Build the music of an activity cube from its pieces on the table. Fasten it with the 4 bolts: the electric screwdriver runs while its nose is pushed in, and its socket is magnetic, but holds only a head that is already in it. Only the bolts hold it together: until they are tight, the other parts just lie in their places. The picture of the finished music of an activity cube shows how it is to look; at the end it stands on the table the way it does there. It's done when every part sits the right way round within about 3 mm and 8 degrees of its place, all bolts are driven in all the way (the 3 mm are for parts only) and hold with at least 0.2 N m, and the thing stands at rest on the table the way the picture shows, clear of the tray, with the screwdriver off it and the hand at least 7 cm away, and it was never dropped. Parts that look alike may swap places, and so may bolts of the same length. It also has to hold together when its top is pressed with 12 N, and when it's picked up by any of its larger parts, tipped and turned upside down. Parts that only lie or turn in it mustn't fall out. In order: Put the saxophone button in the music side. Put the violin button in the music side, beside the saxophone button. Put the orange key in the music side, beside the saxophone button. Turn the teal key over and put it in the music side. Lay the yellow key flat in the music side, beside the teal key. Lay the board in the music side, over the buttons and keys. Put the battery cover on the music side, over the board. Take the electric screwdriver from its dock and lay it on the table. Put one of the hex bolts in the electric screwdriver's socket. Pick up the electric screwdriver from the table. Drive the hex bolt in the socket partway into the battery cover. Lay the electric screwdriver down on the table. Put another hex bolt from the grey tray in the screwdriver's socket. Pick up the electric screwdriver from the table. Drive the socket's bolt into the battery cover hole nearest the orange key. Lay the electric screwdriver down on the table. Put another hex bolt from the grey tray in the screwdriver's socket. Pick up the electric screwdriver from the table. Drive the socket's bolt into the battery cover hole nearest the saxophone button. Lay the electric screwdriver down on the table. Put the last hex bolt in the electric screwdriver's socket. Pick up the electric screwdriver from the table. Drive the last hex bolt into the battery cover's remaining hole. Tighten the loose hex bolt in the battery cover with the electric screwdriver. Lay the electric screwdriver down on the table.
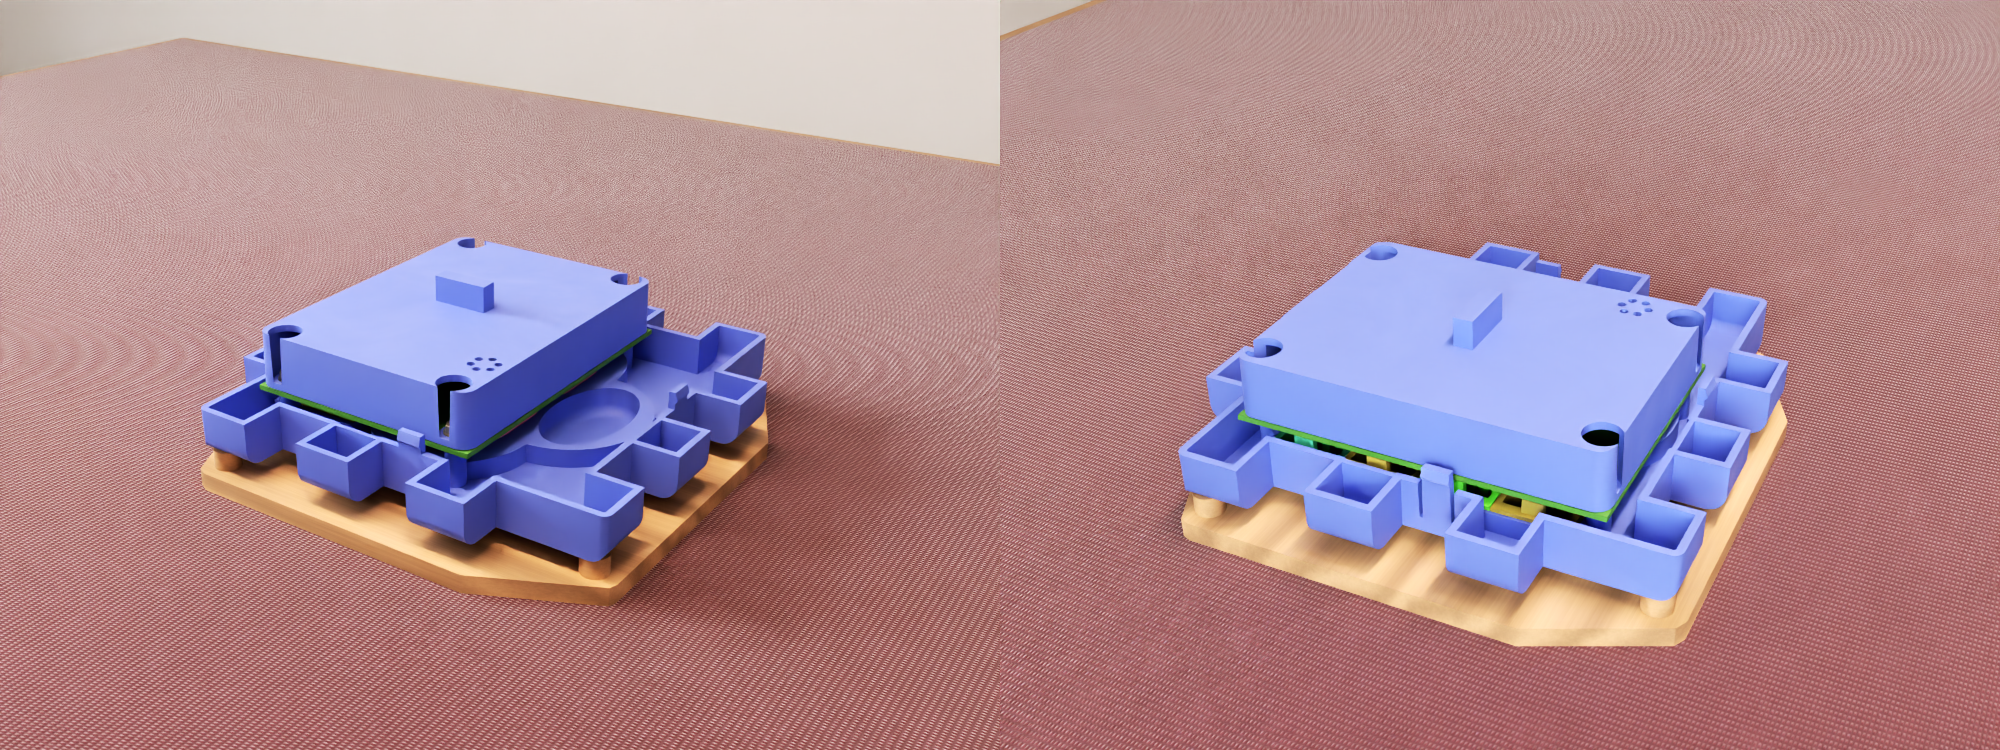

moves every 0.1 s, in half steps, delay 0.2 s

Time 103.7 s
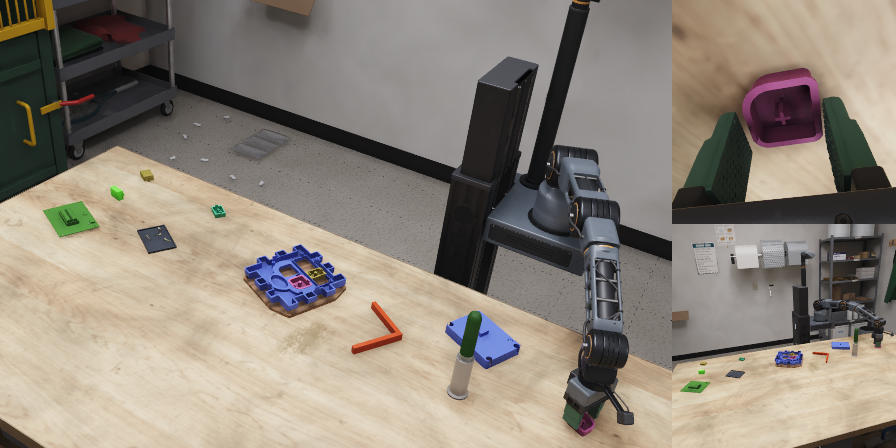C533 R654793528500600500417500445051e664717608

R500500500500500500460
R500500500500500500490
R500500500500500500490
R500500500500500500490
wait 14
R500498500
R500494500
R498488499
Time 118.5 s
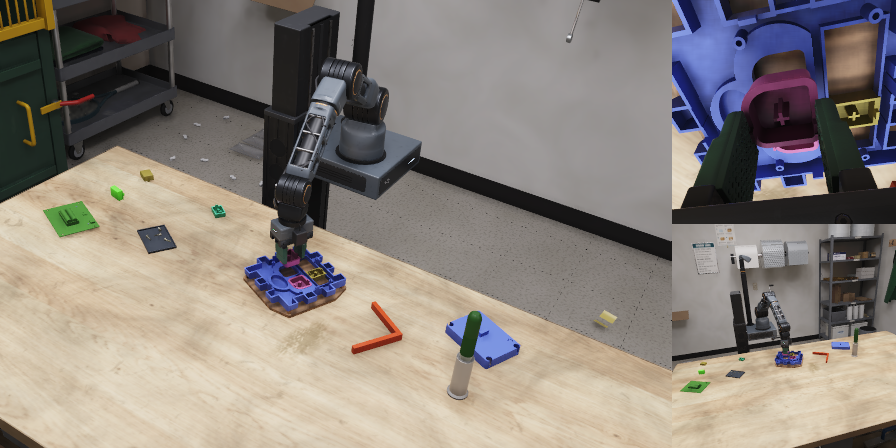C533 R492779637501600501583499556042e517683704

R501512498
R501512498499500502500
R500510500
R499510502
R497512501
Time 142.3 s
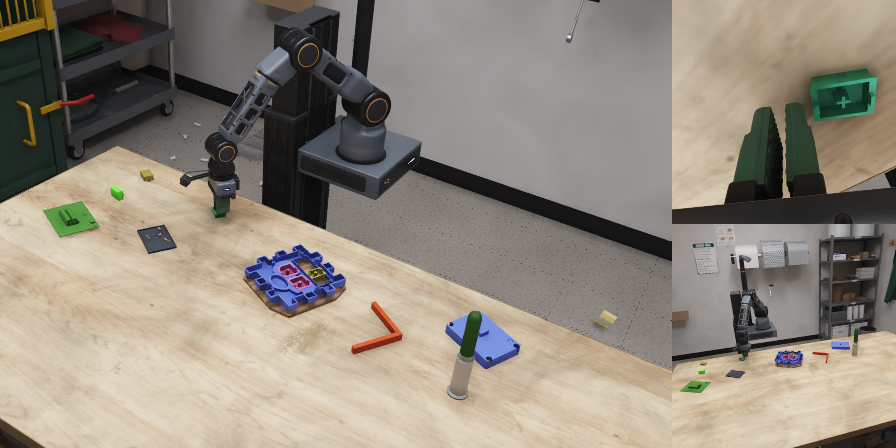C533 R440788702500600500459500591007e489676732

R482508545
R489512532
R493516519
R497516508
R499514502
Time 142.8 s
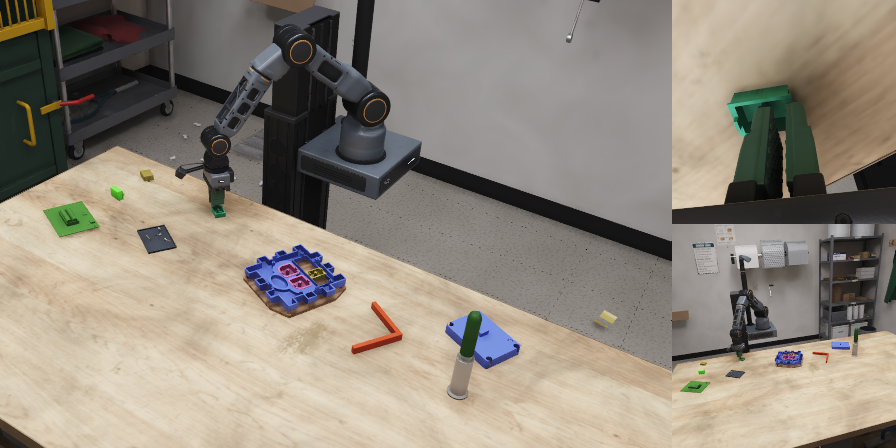C533 R435790714500600500459500591007e486676739

R500510500
R500506500
hold
hold
R500500500500500500493
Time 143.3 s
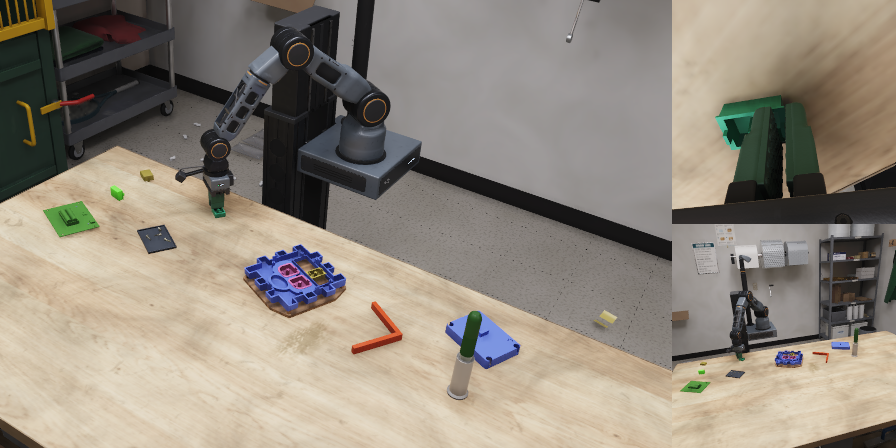C533 R435793715500600500459500591007e484678738

hold
hold
hold
hold
hold
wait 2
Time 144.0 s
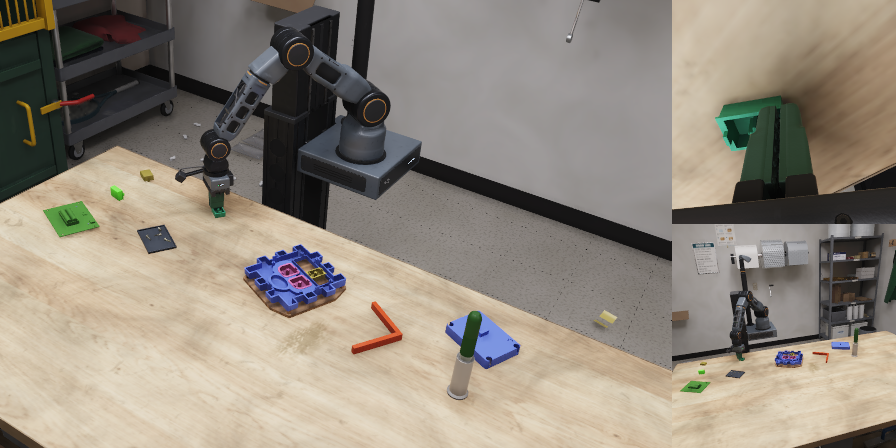C533 R435793715500600500459500591001e484678738

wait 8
R500496500
R500492500
R502484501
R503478499
R504470495500498500500
R510464491500494500500
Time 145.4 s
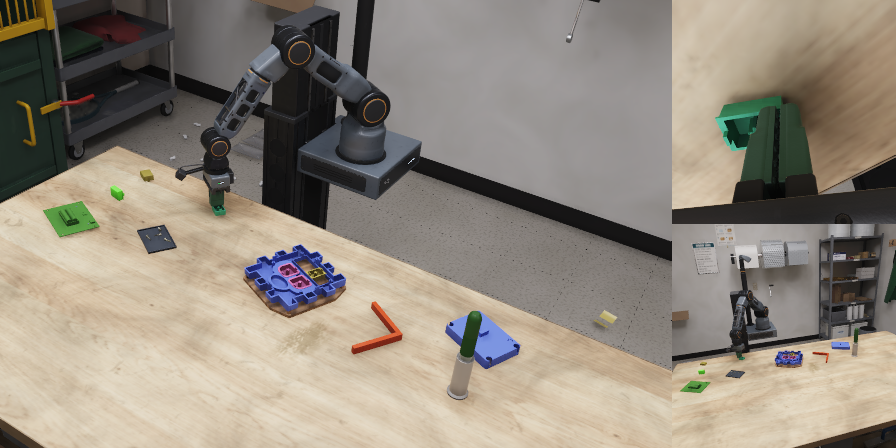C533 R435791715500600500459500591001e485677739

R517456481500488500500
R527450467500482500500
R538454454500474500500
R550464443500468500500
R558478433500462500500
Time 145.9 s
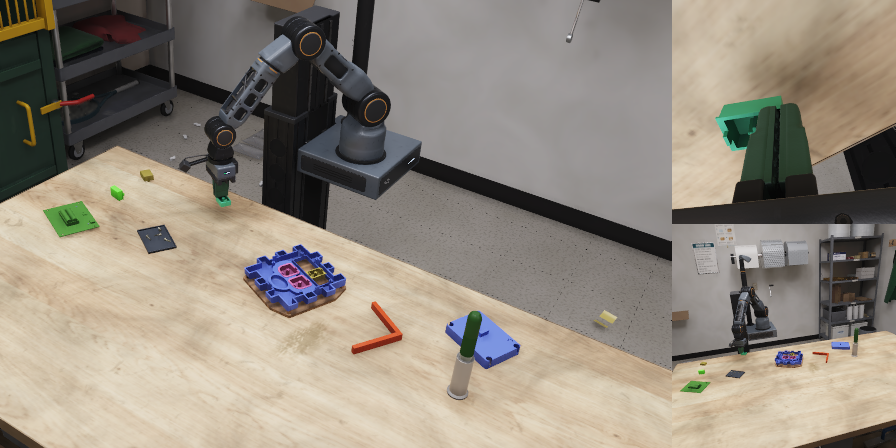C533 R439781710500600500451500587001e491670739

R562490427500458500500
R565498423501456498500
R565500423501454498500
R565500423500454500500
R566498422498454499500
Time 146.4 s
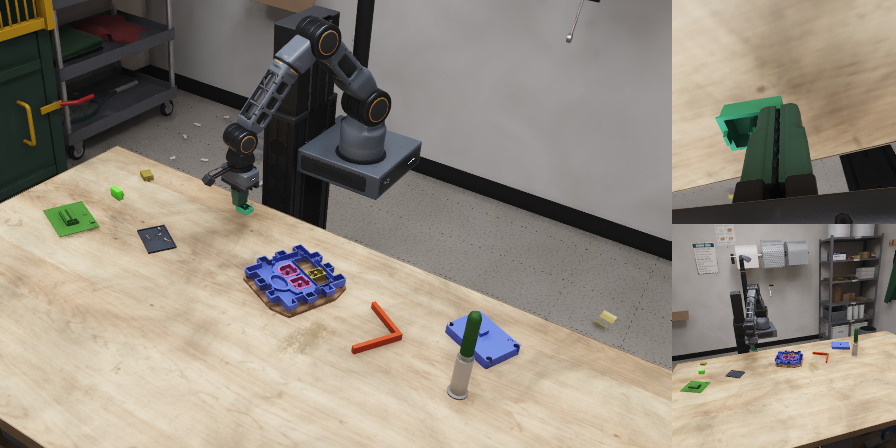C533 R456775690500600500421500561001e501667732

R567498424498456499500
R567498424500456500500
R568500422500454500500
R569500420498454499500
R569500420498456499500
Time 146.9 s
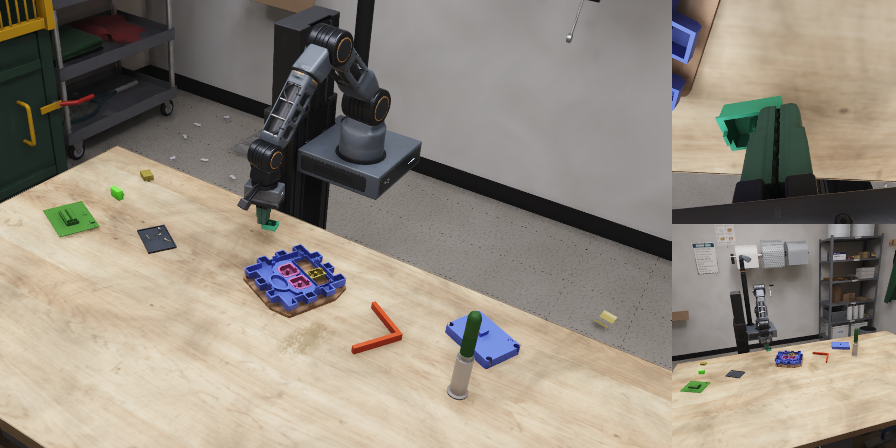C533 R472775672500600500404499527001e509668722

R569500420500456500500
R567500420500454500500
R567502424500454500500
R567504426498456499500
R564508427498458499500
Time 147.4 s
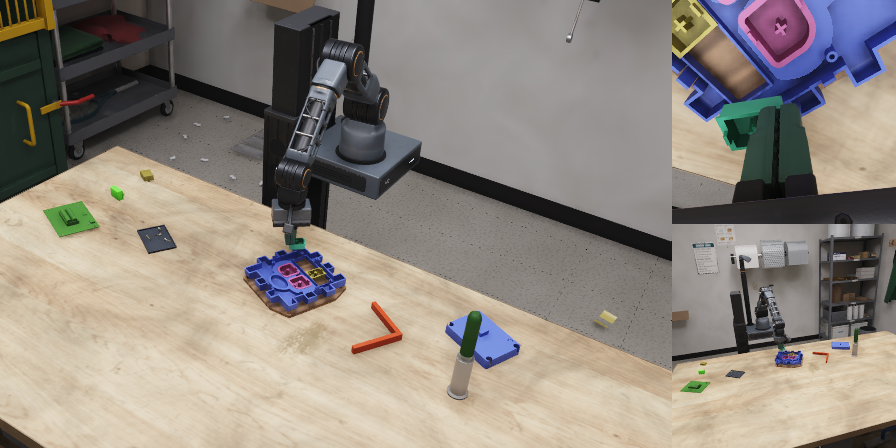C533 R493775648499600500402499480001e518673712

R556512433501462498500
R547516445500468500500
R533514461498478499500
R521510476498486499500
R510506489
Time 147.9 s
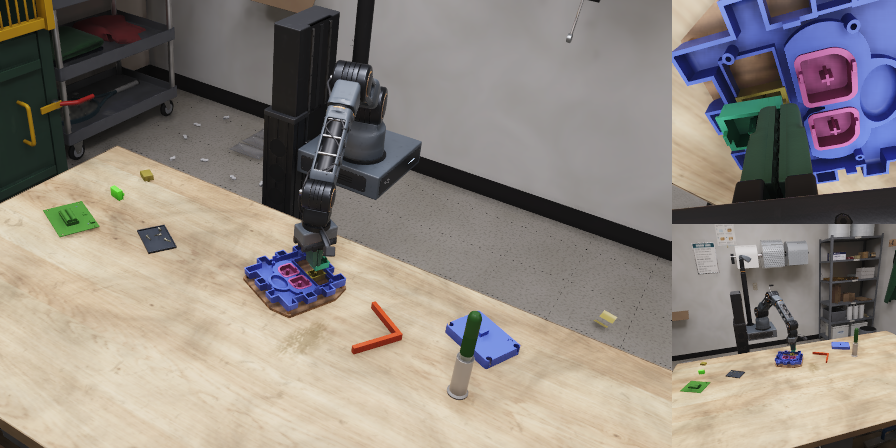C533 R507778632500600500414500449001e525683702

R503502497500498500500
hold
hold
hold
hold
hold
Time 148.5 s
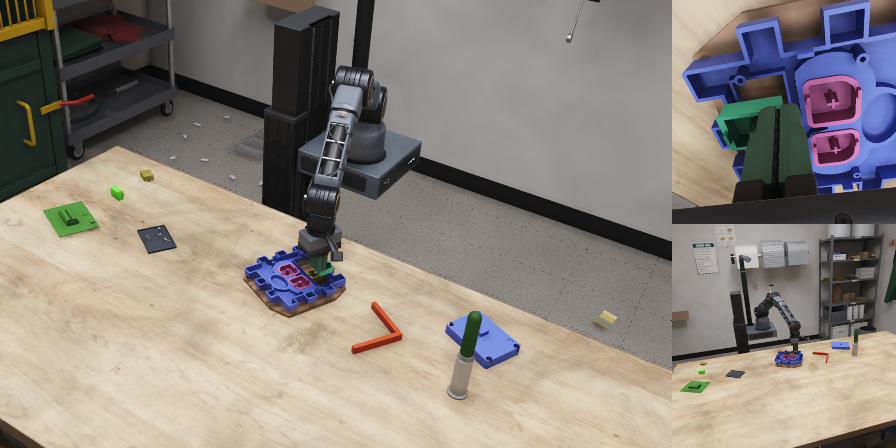C533 R510779628500600500417500444001e526686699

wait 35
R500502500
R500506500
R500508500
R500510500
R500510500
R500510500
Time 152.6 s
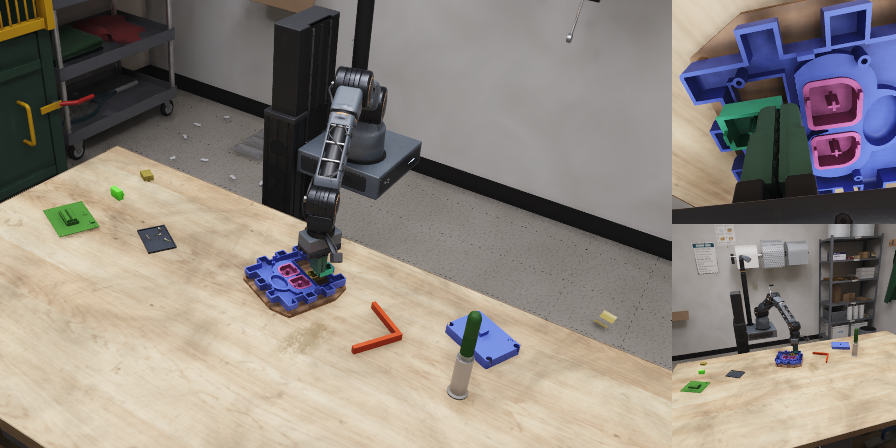C533 R510780628500600500417500444001e526686699

R500510500
R499510502
R499510502
R500510500
R502510501
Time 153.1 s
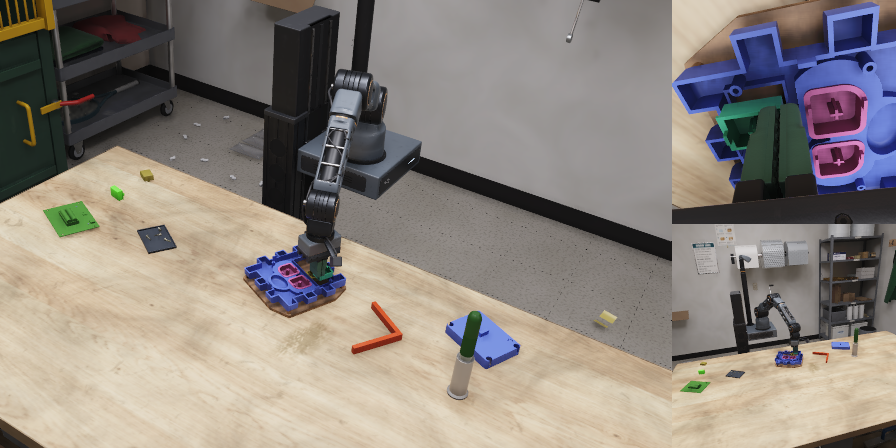C533 R510783629500600500417500444001e526687698

R502508501
R500508500
R500506500
R500506500
R500504500
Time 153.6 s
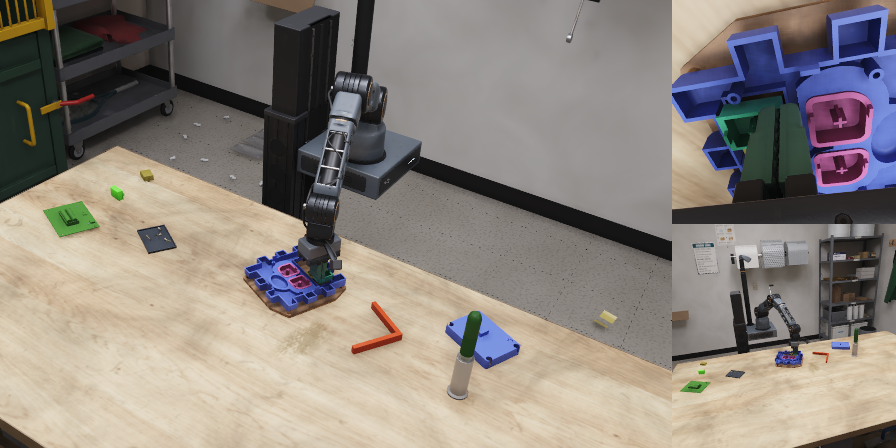C533 R510786629500600500417500444001e525689698

R500504500
R500504500
R500506500
R500508500
R500508500
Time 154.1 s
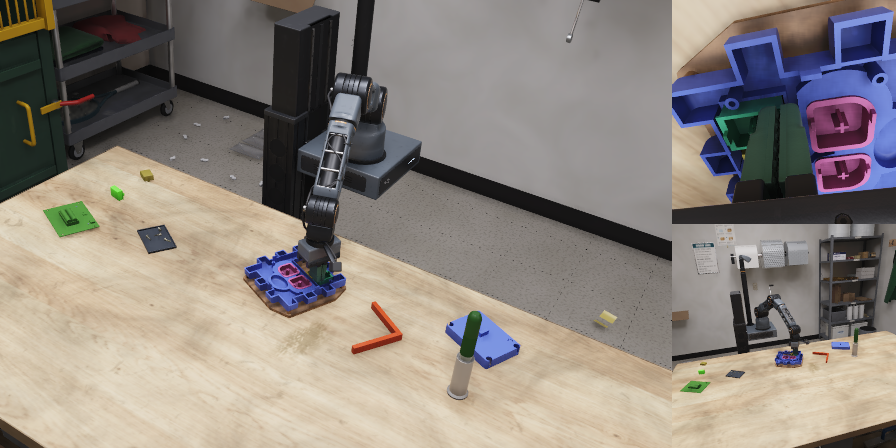C533 R510787629500600500417500444001e525689697

R500508500
R500508500
R500508500
R500506500
hold
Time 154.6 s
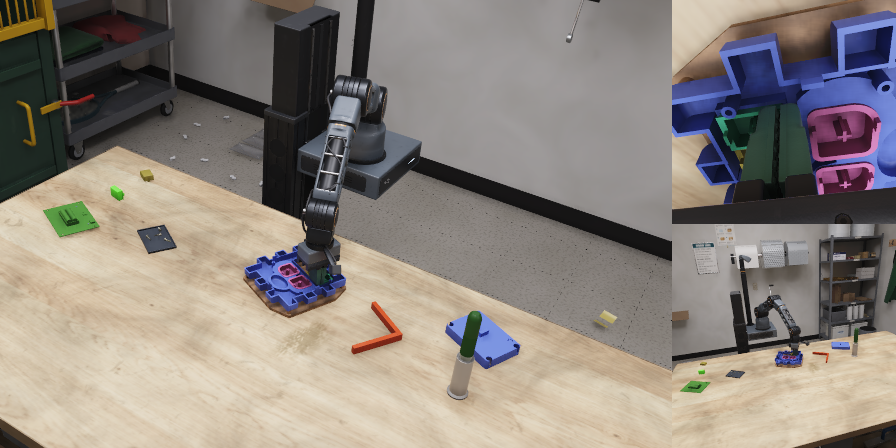C533 R510789629500600500417500444001e525691697

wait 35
R500500500500500500515
R500500500500500500507
hold
hold
hold
hold
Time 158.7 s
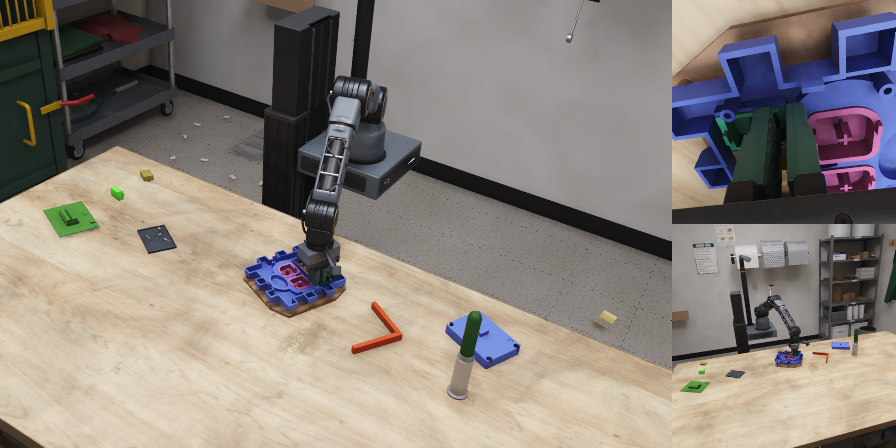C533 R510790628500600500417500444013e525691696

hold
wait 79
R500498500
R500494500
R500486500
R499480502
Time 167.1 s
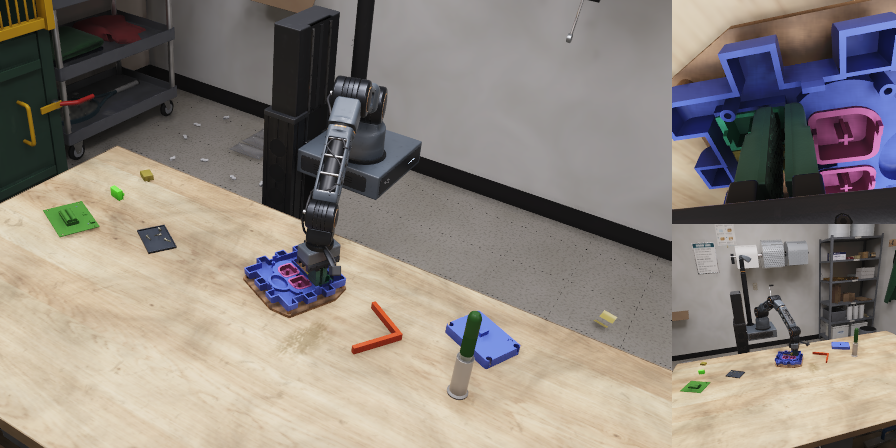C533 R510790628500600500417500444006e525691696

R498476506503502499500
R493472513505506498540
R482470526510516497540
R473472541514526496540
R461478556521534495540
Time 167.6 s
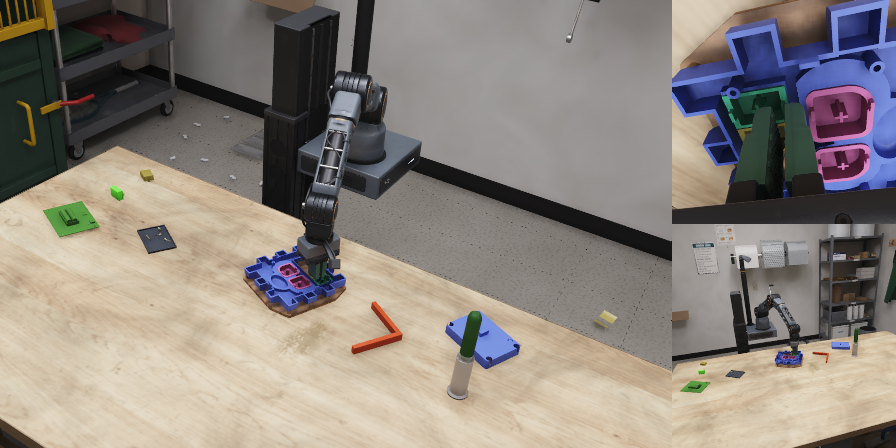C533 R509784630501600501416501445006e525688698

R450486569526542492540
R445490578530548494535
R440494585532550492500
R440498585532550492500
R440500585532550492500
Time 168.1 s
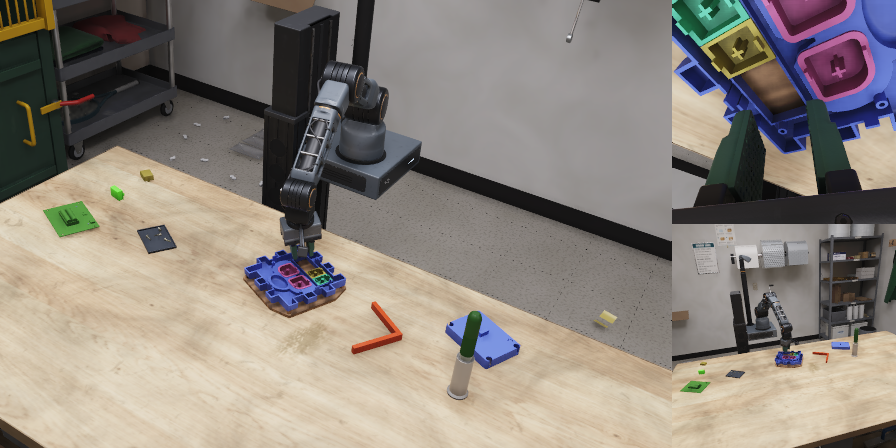C533 R500779643508598517404513473031e518684703

R443500582532550492500
R443498582533548491500
R443496582533546491500
R443498582535546491500
R444498580536546489500
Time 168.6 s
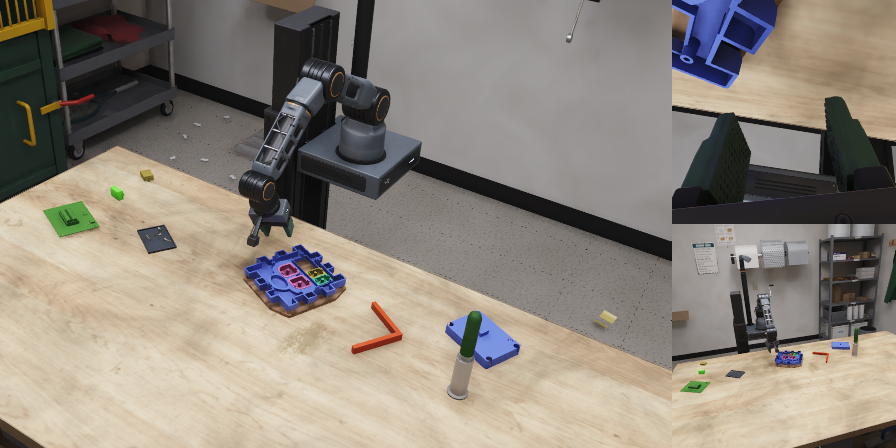C533 R484778666528588537405520524053e504686708

R444498580534544489500
R444500580534542489500
R445504576534540489500
R451510567532534488500
R460514558527530489500
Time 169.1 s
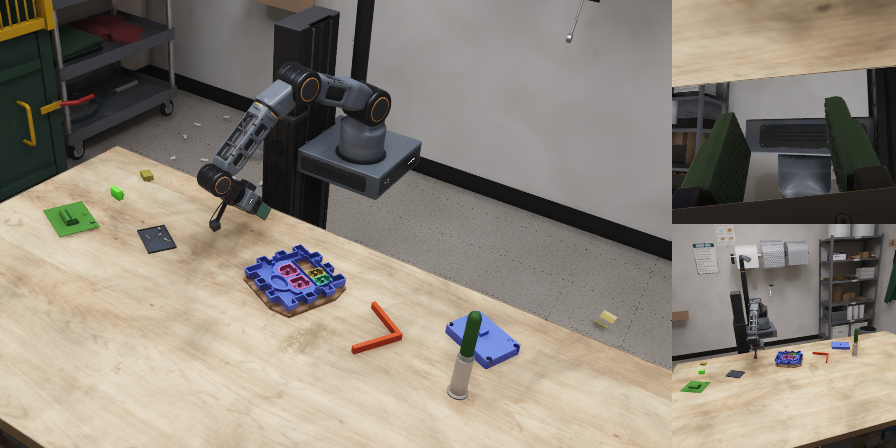C533 R467777690557569545430513570053e488694716

R472514543520522492500
R482512527512512496500
R489508513505506498500
hold
hold
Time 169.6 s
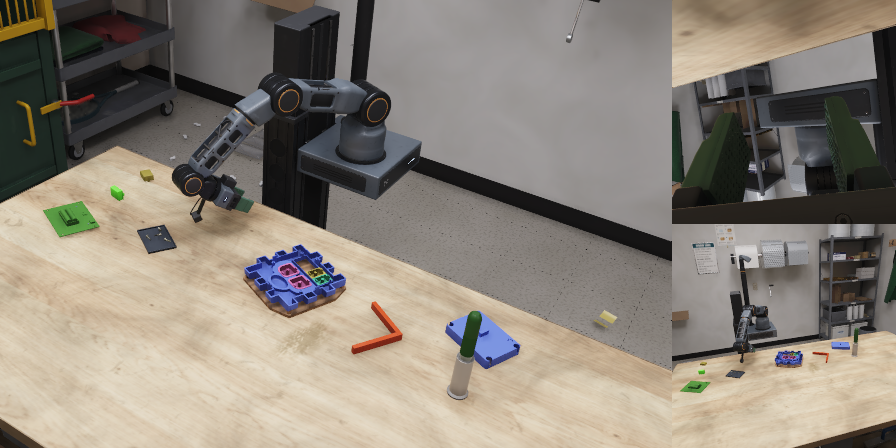C533 R457781704573554542450501586053e478705722

hold
hold
hold
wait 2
B499500500
B493500500
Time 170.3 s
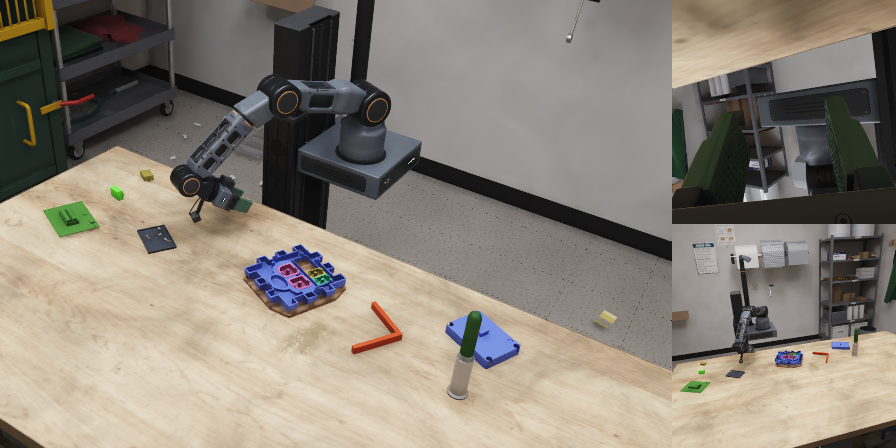C533 R457781704574553542451500587053e477706723

B484500499
B473500499
R499500504 B464500499
B455500499
R497500501 B447500498
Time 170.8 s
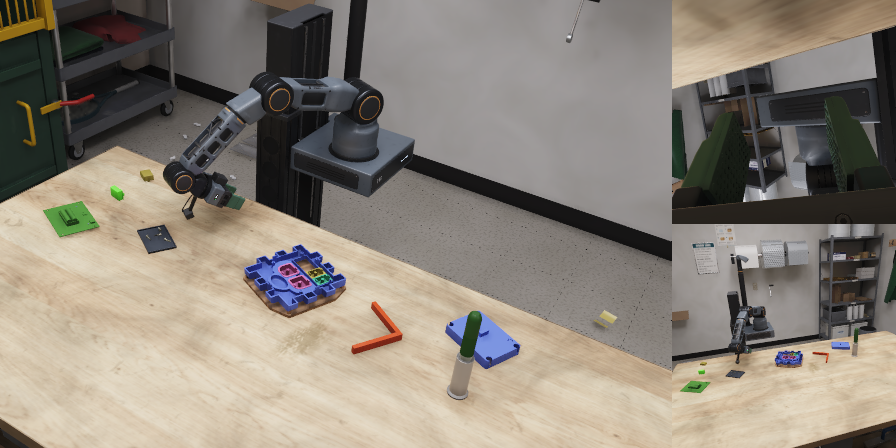C533 R449781709574553541451500587053e472706726

B441500498
B437500498
B433500498
R499500502 B432500498
B432500497
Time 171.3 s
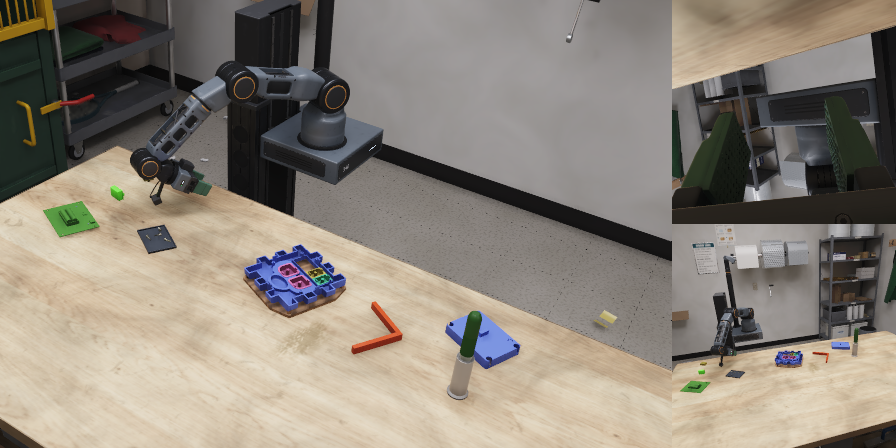C533 R422781725574553541451501587053e446706741

B434500497
B438500498
B443500498
B448500498
B456500499
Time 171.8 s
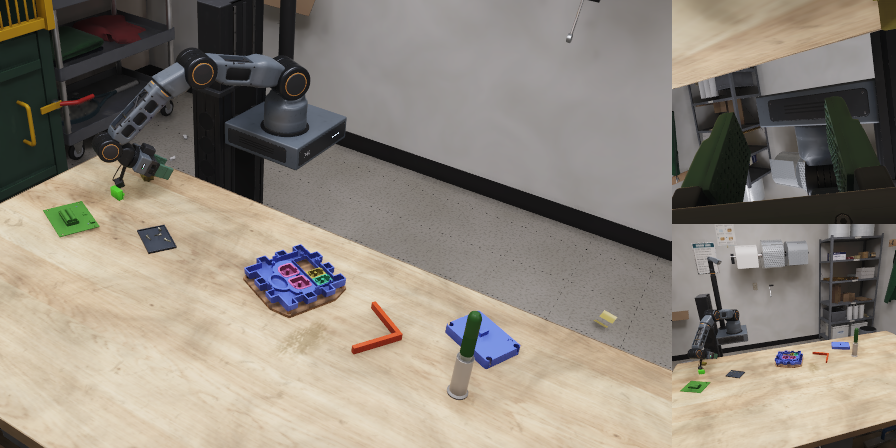C533 R395781743574553540452501588053e416706760

B466500499
R503500497 B476500499
B486500500
hold
hold
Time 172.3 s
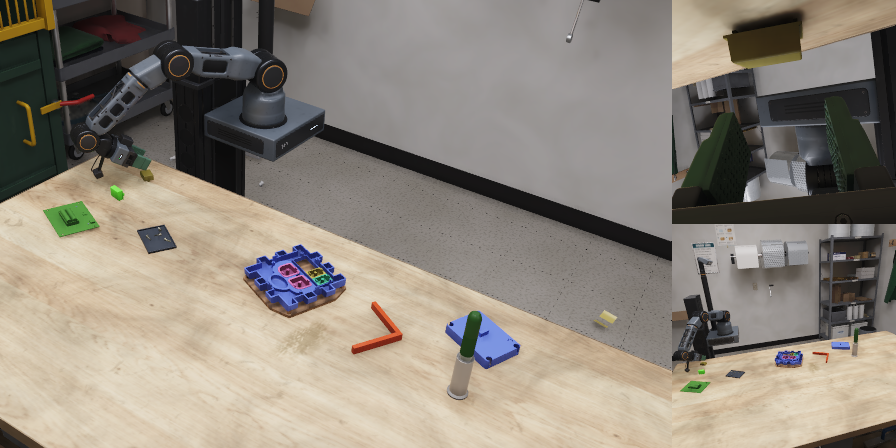C533 R375781754575553540453501588053e397706772

hold
hold
hold
hold
hold
hold
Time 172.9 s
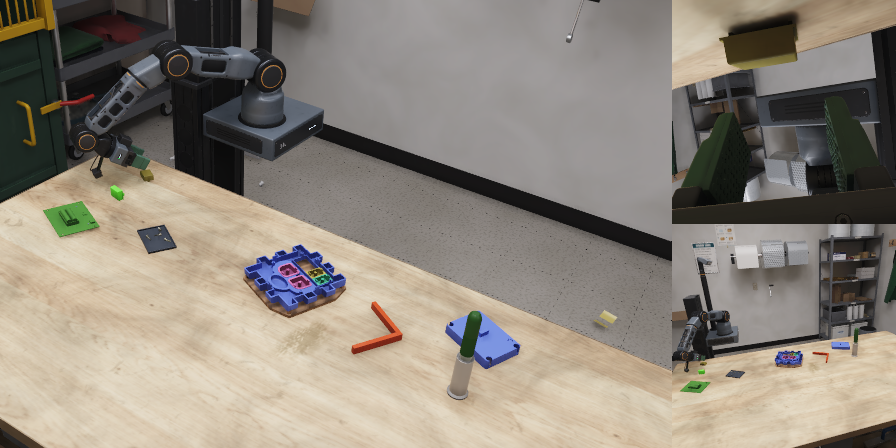C533 R375781755575553540452500588053e396706773

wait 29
R503504499
R507510498
R507514498
R507518498
R504522499
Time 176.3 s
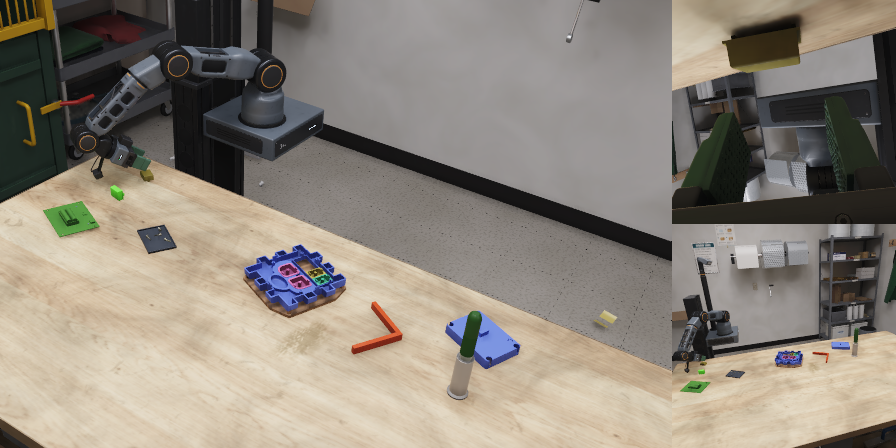C533 R375782754575553540452501588053e396706772

R503526499
R500526500
R500524500
R500520500
R500516500
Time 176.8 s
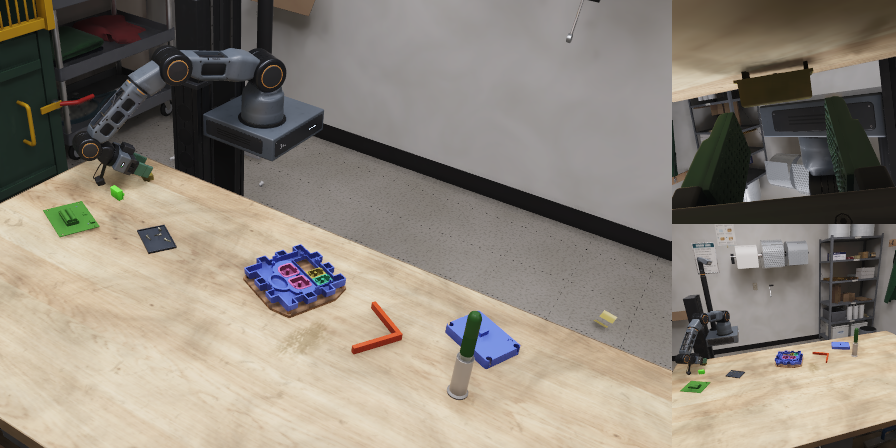C533 R377788754575553540452500588053e396711771

R500512500
R500506500
hold
R500500500500500500460
R500500500500500500460
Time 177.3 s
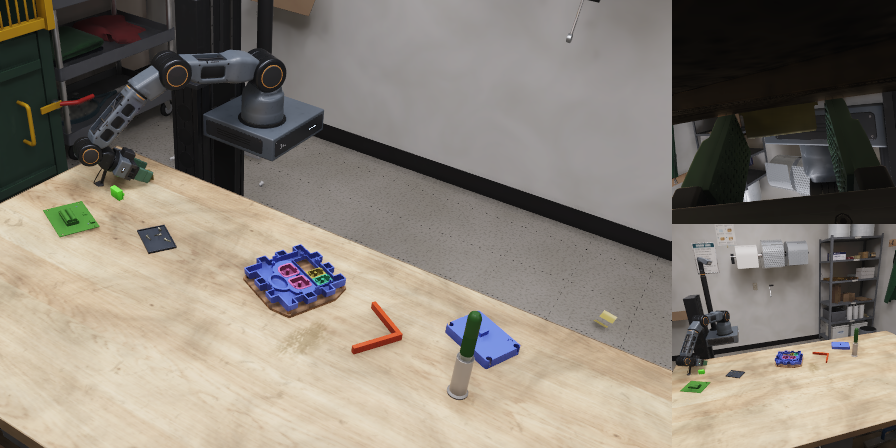C533 R377792754575553540452501588053e395714771

R500500500500500500460
hold
R500500500500500500460
R500500500500500500490
R500500500500500500490
R500500500500500500490
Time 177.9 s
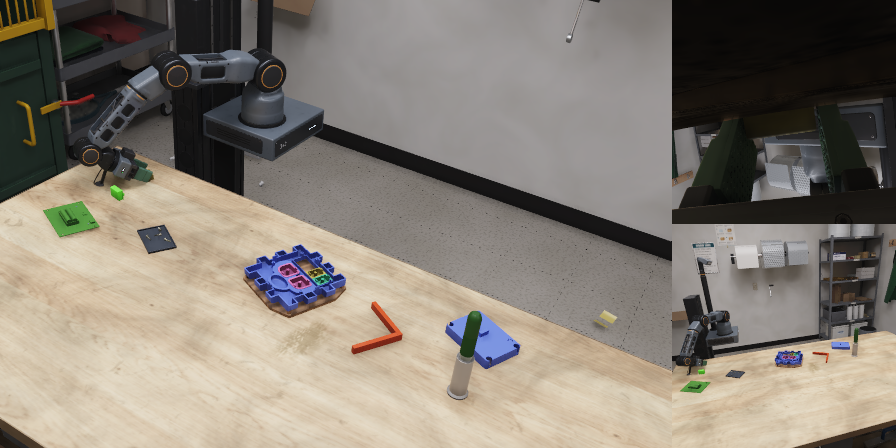C533 R377792754575553540452500588043e395714771

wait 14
R502496501
R502490501
R500484500
R498480499494500500500
R500480500484498497500
R502482501472494494500
R500486500458492492500
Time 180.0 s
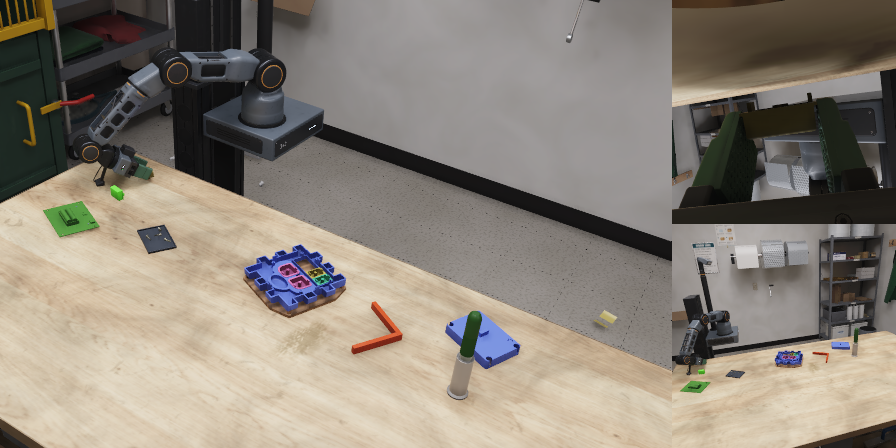C533 R377790754575553540452501588043e395711771

R500488500448490492500
R502492501445488493500
R502492501442488496500
R501492498441486498500
R500494500442486503500
